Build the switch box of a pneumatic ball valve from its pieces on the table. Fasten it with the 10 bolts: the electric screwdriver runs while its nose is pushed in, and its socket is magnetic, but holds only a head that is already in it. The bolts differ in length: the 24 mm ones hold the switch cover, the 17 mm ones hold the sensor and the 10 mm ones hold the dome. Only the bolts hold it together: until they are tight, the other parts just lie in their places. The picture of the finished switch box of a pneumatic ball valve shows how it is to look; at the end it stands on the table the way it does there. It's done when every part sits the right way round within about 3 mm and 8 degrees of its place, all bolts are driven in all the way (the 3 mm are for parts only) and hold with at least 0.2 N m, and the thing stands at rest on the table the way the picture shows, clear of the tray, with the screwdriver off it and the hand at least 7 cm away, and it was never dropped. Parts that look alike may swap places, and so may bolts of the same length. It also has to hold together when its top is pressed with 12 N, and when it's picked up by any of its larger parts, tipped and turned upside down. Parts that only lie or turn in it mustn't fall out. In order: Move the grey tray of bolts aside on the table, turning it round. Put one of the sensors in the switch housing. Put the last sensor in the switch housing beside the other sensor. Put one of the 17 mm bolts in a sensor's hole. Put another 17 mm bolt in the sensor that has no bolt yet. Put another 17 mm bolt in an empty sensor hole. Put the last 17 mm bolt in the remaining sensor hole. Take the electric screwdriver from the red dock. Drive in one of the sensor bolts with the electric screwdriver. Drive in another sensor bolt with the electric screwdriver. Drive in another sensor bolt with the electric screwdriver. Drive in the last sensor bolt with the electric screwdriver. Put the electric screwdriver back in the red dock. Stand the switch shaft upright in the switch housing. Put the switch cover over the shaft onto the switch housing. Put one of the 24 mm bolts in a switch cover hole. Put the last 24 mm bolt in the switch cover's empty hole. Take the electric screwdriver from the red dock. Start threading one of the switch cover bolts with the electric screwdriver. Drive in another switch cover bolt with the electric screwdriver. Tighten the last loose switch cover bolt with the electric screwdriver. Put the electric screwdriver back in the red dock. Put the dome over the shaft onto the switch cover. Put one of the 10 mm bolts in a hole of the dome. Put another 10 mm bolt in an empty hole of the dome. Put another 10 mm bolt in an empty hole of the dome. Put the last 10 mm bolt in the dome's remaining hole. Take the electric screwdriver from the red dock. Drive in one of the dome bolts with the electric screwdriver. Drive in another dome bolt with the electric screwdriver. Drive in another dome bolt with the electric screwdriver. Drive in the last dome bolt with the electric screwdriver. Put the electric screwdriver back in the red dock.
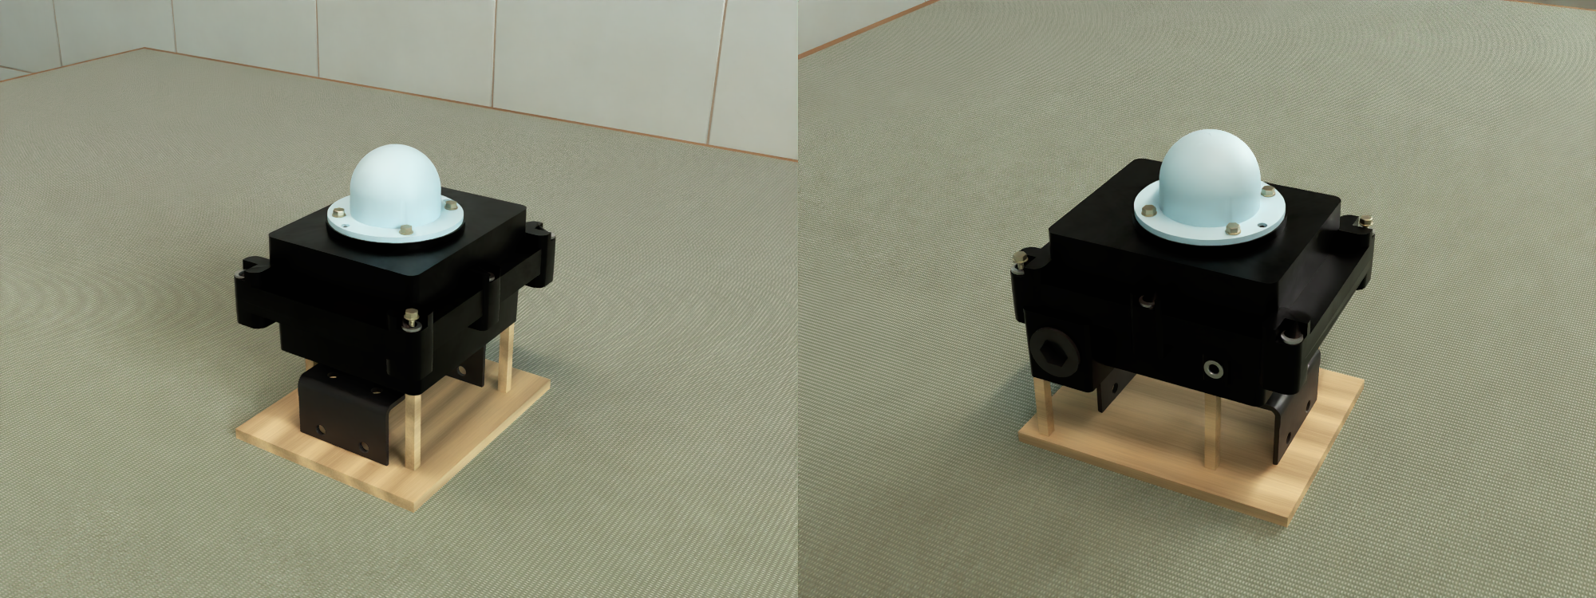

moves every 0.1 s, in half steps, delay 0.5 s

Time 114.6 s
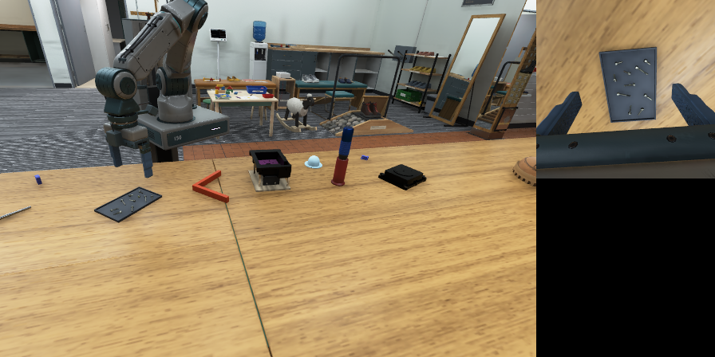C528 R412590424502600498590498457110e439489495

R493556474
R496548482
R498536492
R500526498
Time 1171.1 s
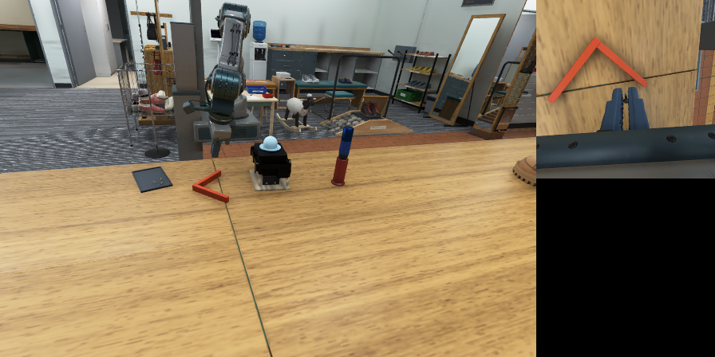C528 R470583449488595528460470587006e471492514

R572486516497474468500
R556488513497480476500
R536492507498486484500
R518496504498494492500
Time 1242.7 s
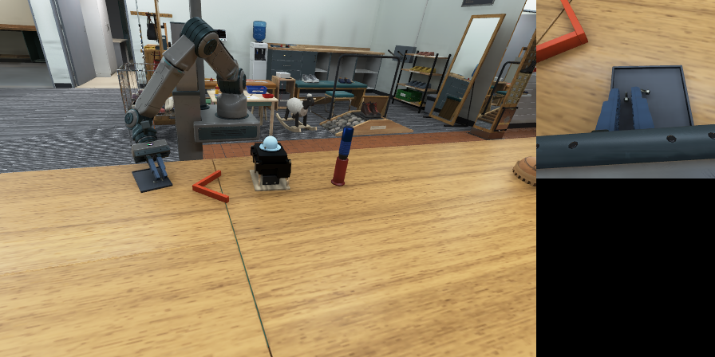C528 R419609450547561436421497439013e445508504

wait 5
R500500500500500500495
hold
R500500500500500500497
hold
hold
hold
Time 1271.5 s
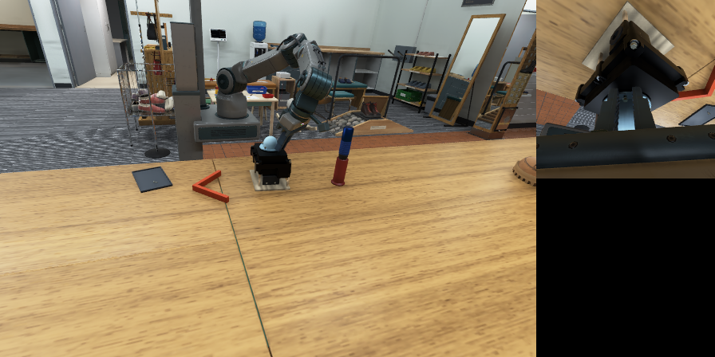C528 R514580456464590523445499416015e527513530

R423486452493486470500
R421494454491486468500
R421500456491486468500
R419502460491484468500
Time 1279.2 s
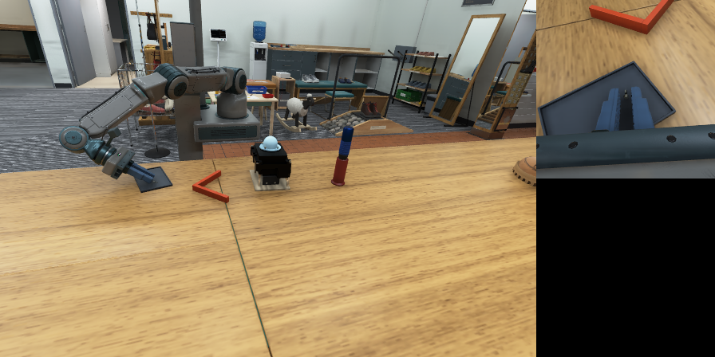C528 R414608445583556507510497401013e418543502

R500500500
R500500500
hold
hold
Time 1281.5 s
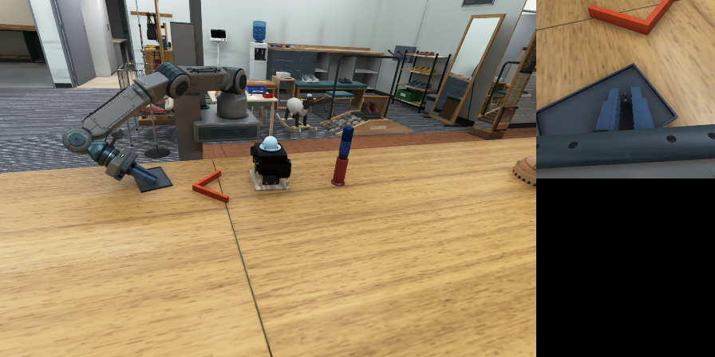C528 R416609445583556507510497401013e419542502

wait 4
R502500500500502500495
hold
R500500500500500500495
R500500500500498500497
hold
hold
hold
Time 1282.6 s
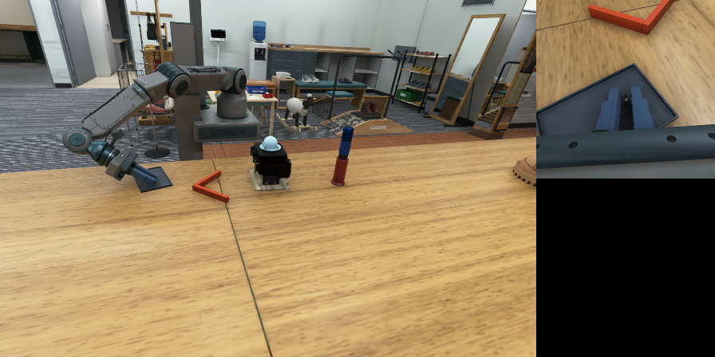C528 R416609445583556506509497400007e420541502

hold
hold
hold
hold
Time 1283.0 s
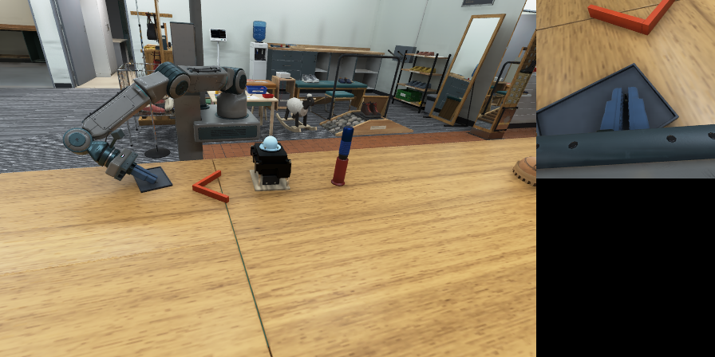C528 R416609445583556507510497401006e419542502

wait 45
R496496500
R494492500
R494480504502500502500
R498466510504500506500
R512450518510498512500
R525438529514496516500
R543432539517494522500
R555432545517492528500
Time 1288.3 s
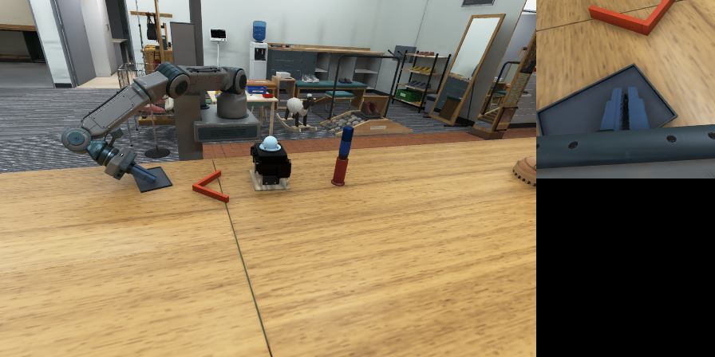C528 R415606445582556507510498400006e419541502

R565438552519490534500
R569446556519488536500
R569452556517486538500
R571456554513484540500
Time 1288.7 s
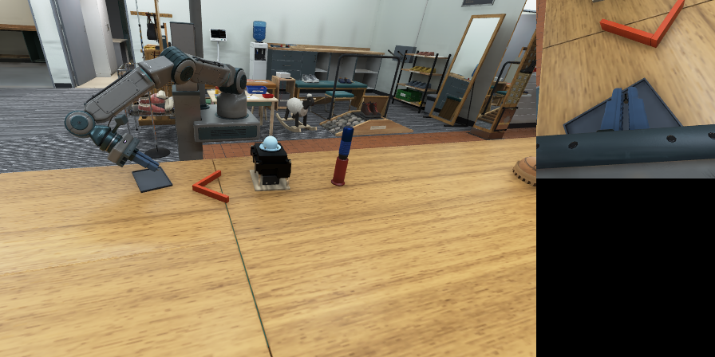C528 R419596450576564513511507401006e429524502

R573462548509482540500
R575468544505480540500
R575474540499476540500
R575476536495476540500
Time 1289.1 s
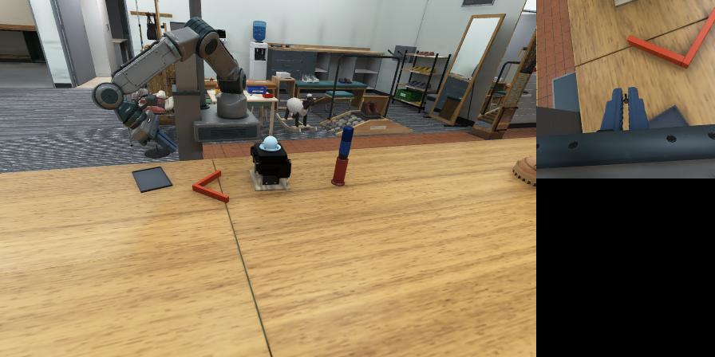C528 R433585461557578527515522404006e451503506

R579478528491474538500
R582480520487474534500
R586484516483472532500
R588486512481470530500
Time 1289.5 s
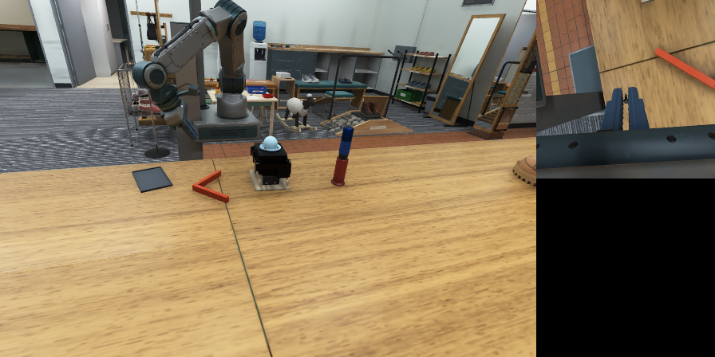C528 R448578470529589535520530407006e473489516

R594488506477466527500
R598490498473466523500e562482578
R600494494472464519500
R600500490470464515500
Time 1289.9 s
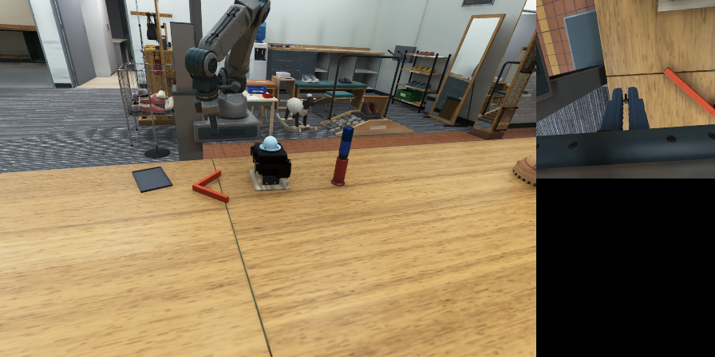C528 R467574475497596528531527409006e490480532

R600506488470462511500
R600508486470462507500
R594512484474464503500
R582518484478470501500
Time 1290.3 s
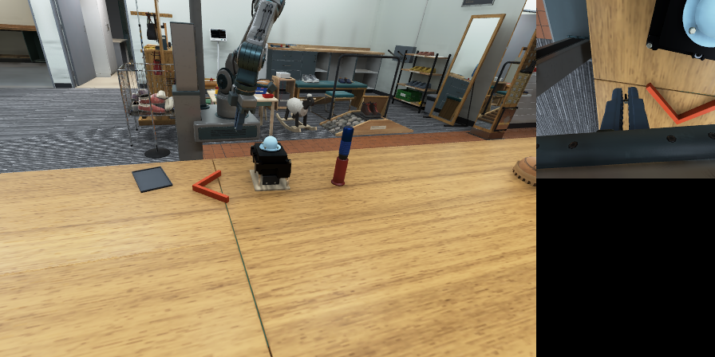C528 R485572476479597509547518414006e503476547

R558518487484478502500
R538514491488484500500
R518506494
hold
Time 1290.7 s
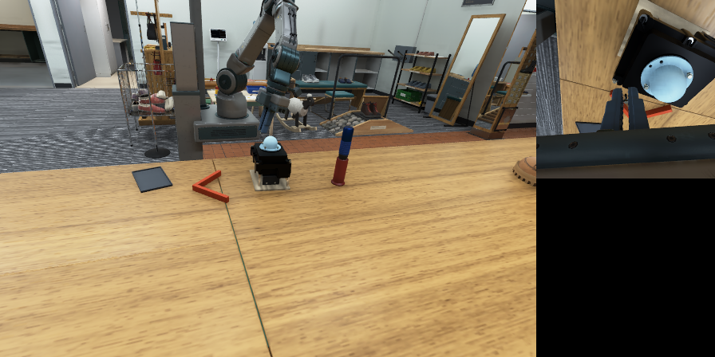C528 R506574473474595483568505427006e510476558

R500500500
hold
hold
hold
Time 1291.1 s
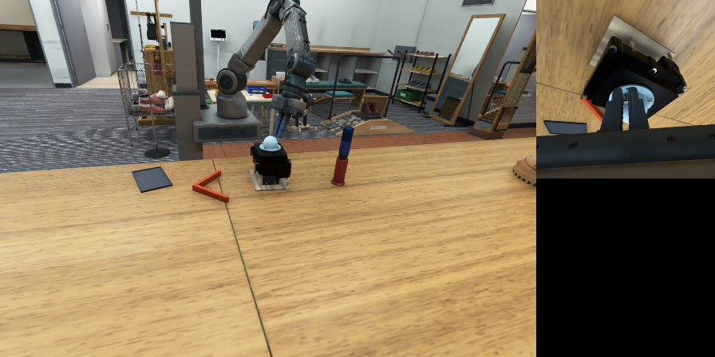C528 R515577472477593472576499435006e514477561

hold
hold
hold
hold
hold
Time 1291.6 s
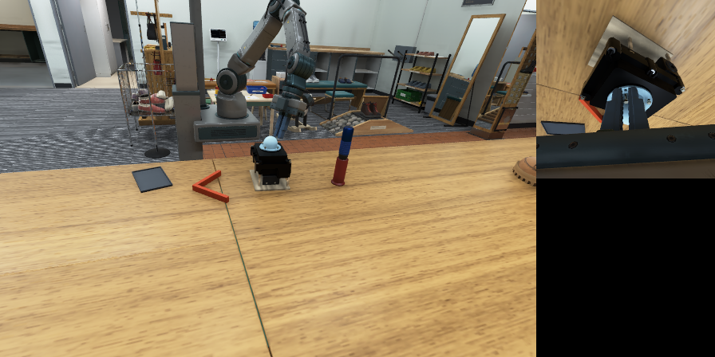C528 R515577472477593472576499435006e514477561

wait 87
R498502498498500500500
R496506496498500498500
R496508494498500496500
R496508494498500496500
R496510496
R498510500498500500500
R498508500
R500506500
R498506498
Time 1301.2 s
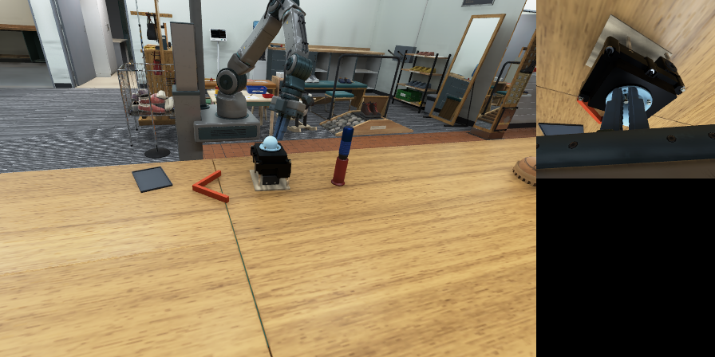C528 R514578470479593470576496435006e513477560

R500506500
R500506500
R500498500
hold
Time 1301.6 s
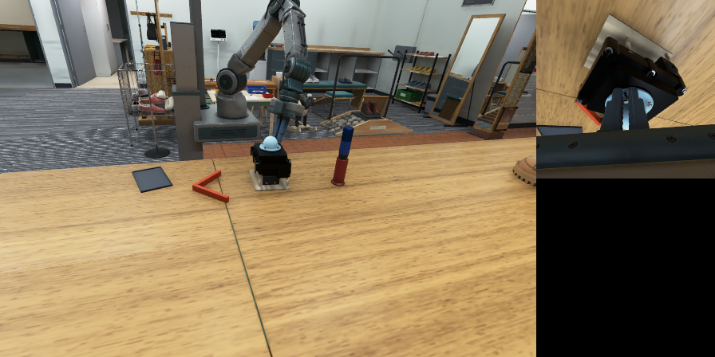C528 R513580470479593470576496435006e514478560

R500496500
hold
hold
hold
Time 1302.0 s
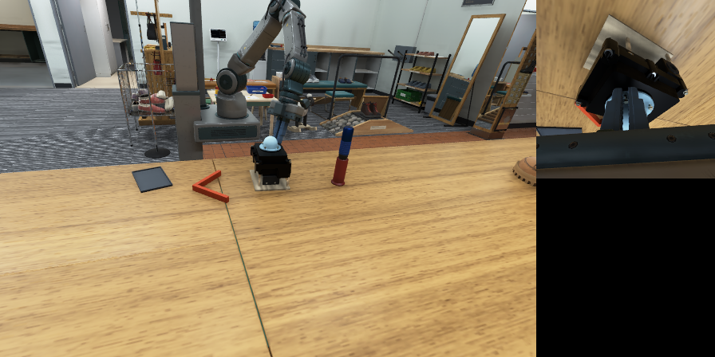C528 R513581470479593470576496435006e514478559

hold
hold
hold
hold
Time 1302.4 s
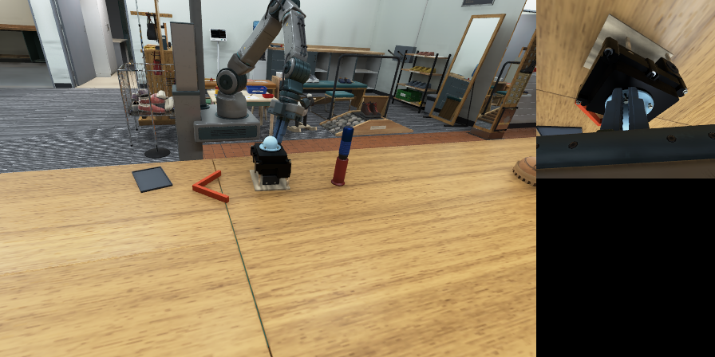C528 R513580470479593470576496435006e514478559

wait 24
R500498500
R500496500
R500496502
hold
R500502502
R502504500
R502506502
R500504502
R498504502
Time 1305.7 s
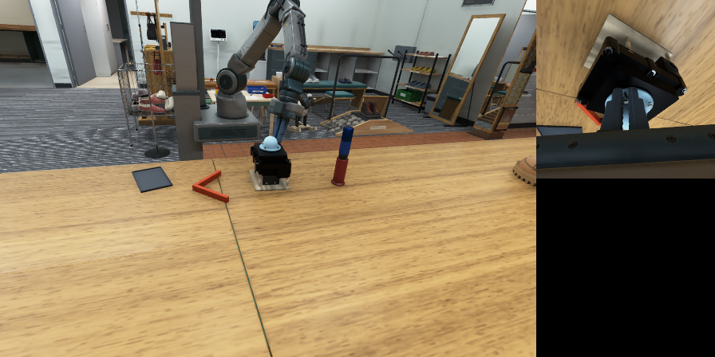C528 R513580470479593470576496435006e514478560

R498504500
R500506500
R500506500
hold
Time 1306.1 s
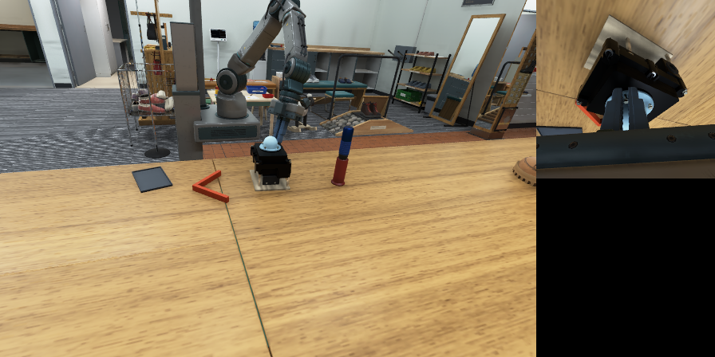C528 R514581471479593470576496435006e514478560

hold
R500500500
hold
hold
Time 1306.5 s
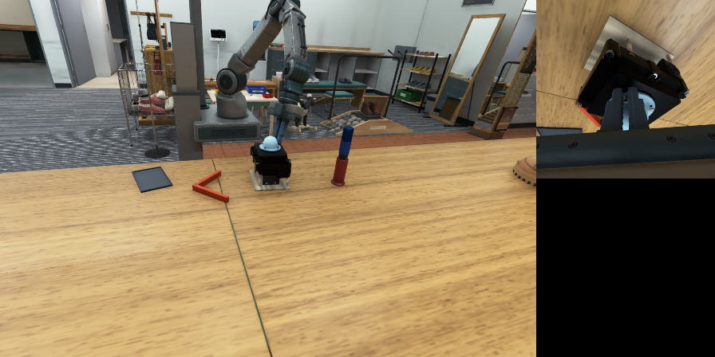C528 R513581471479593470576496435006e515478559

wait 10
R500500500500500500509
hold
hold
hold
hold
hold
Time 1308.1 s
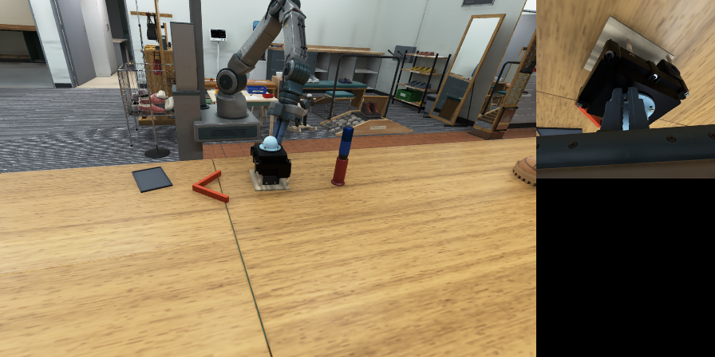C528 R513581471479593470576496435007e515478559

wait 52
R500498502
R500496502
R502490502
R504480500500498500500
R514468500502490500500
R526456499506480500500
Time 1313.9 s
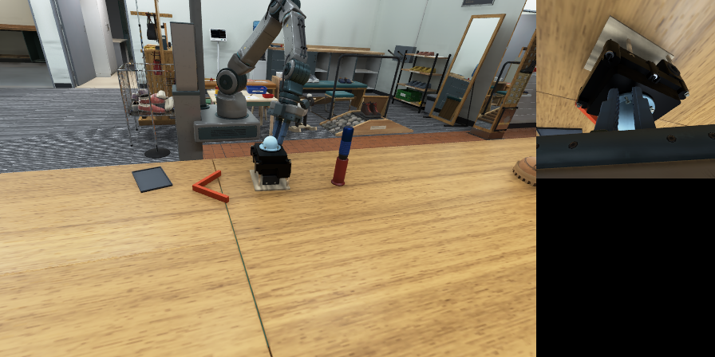C528 R513581471479593470576496435015e515478559

R544450495510470500500
R558448491512458500503
R570454490514450500500
R576460490516444500512
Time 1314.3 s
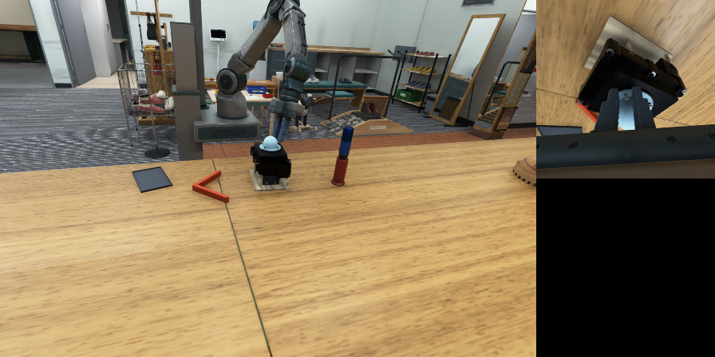C528 R515578471479593469578496437015e513477561

R582466488516440500500
R584468486518436500516
R586472486518434500500
R586478488518434500511
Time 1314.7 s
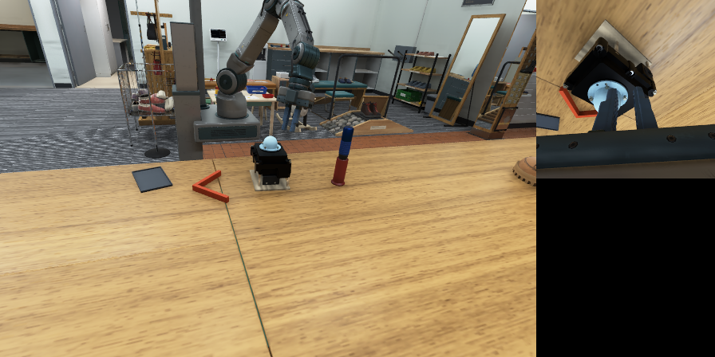C528 R526567470487595472592501460018e508474560

R588484488518434500500
R588488488518434500503
R582494488518438500500
R574496492516446500500
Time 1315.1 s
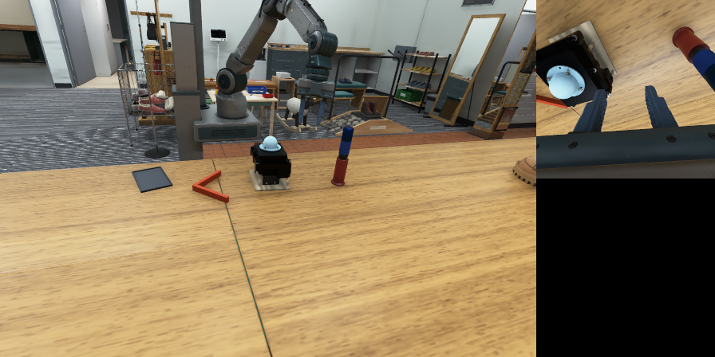C528 R542561468497598481600504504046e508477553

R556498493512458500500
R538500495508472500500
R520500496504484498500
hold
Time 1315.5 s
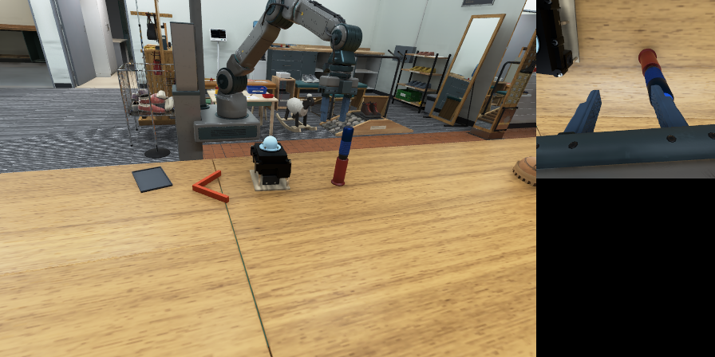C528 R561558465502600495585501553060e513486541

hold
hold
hold
hold
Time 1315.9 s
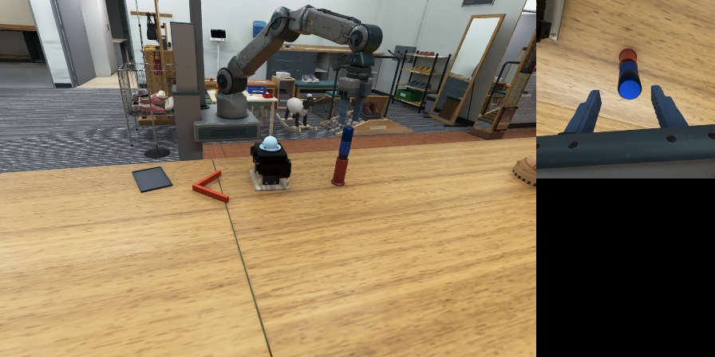C528 R568558465502600501574498567060e516495534

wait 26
R500502500500500500496
R500506500500500502500
R502512502500500502495
R502524500
R500536500
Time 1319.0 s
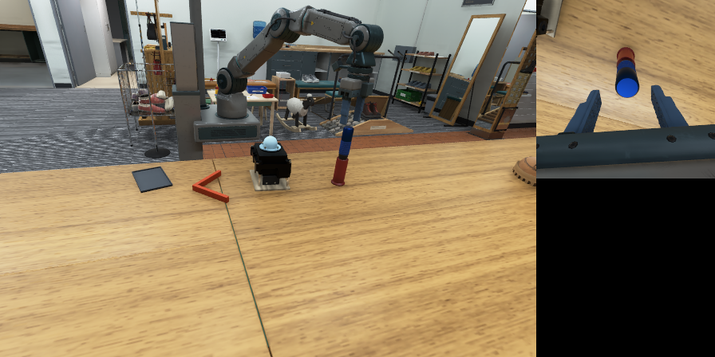C528 R568558464503600501574497567060e516494534

R500548500
R502552502
R502556502
R500558500500500500503
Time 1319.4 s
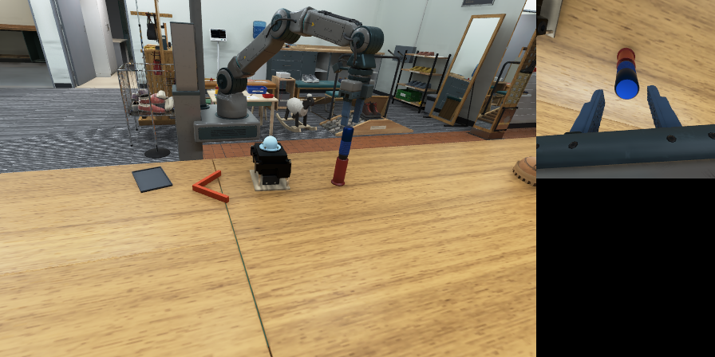C528 R569561464502600501574498567051e517495534

R500554498
R502548500500500500496
R502534500
R500522502
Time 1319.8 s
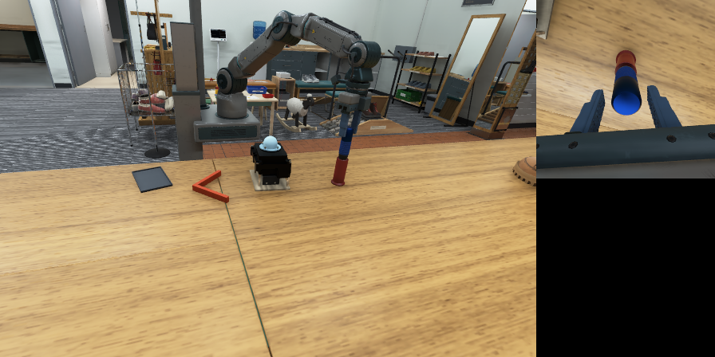C528 R569570465502600501574498567051e518497534

R498510502
R500504500
hold
R500500500
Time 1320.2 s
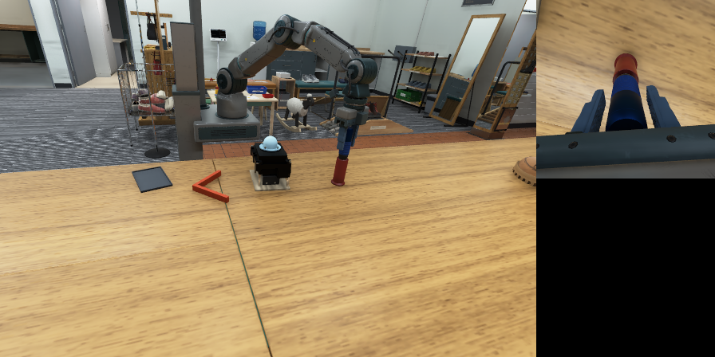C528 R569580464502600501574498567050e520500533

hold
hold
hold
hold
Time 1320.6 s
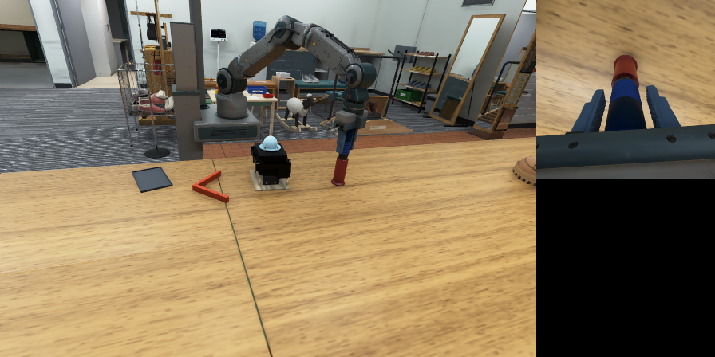C528 R569582465502600501574498567050e520500532

R500502500
R500506502
R500508502
R500508500
R500508500
R500500500
hold
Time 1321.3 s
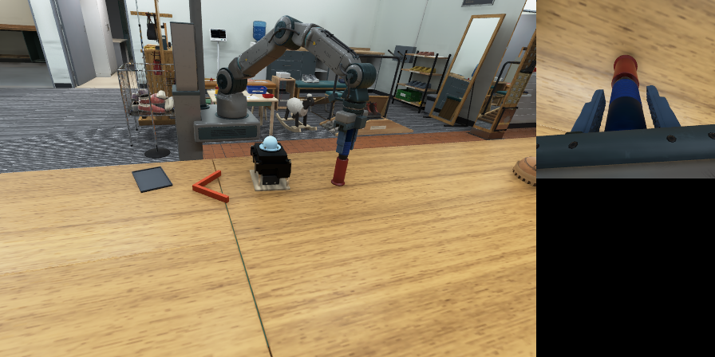C528 R569582465502600501574498567050e520500532

hold
hold
hold
hold
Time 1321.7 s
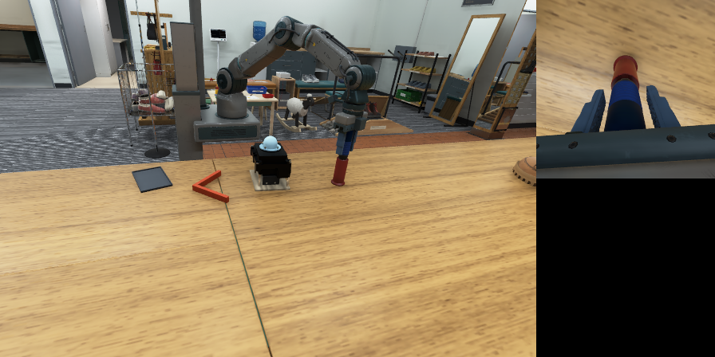C528 R569583465502600501574498567050e520500532

hold
hold
hold
R500500500500500500460
R500500500500500500460
R500500500500500500461
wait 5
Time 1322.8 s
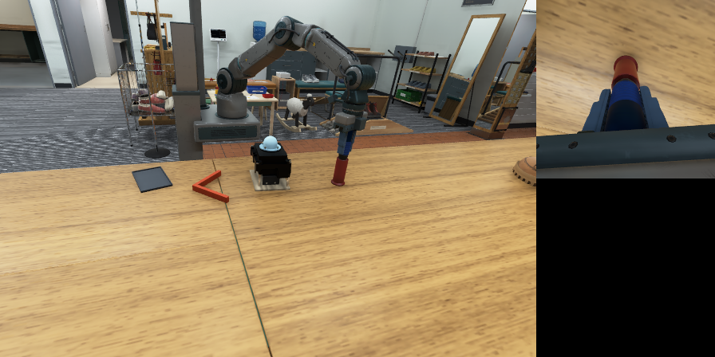C528 R569583465502600501574498567033e520500532

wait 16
R502500500500500500500
hold
hold
hold
hold
hold
hold
hold
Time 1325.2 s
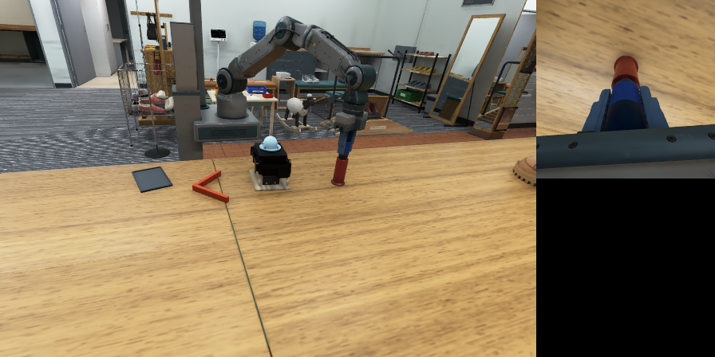C528 R569583465501600501574499567033e520501532

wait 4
R500494500
R500486502
R500466502
R500448502
R500434500
R498424500
R494418500
R488418500
R476422499
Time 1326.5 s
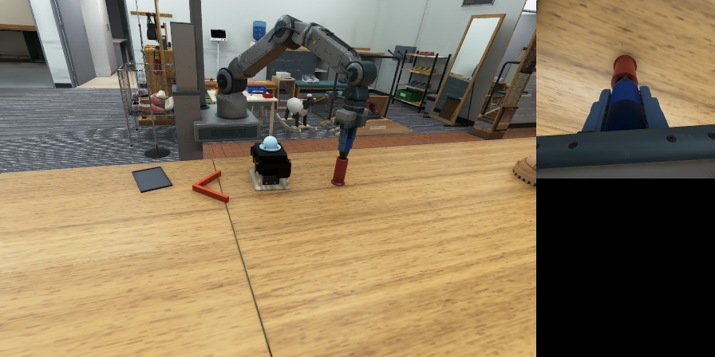C528 R569576465502600501574498567033e519499533

R462424499
R442430501
R426440502
R416452502
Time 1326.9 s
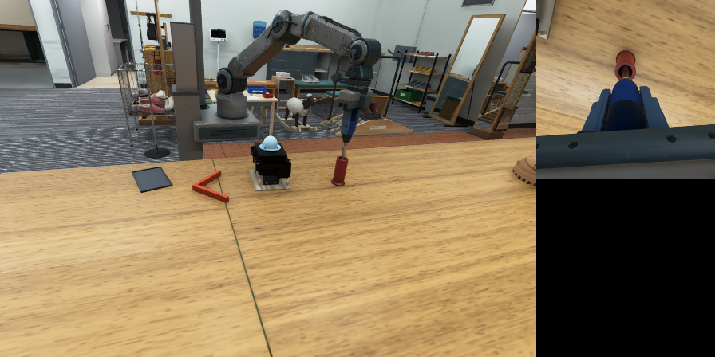C528 R568562465502600501574498567033e517495535

R412460502
R410468502
R410472504
R410478502500500500500
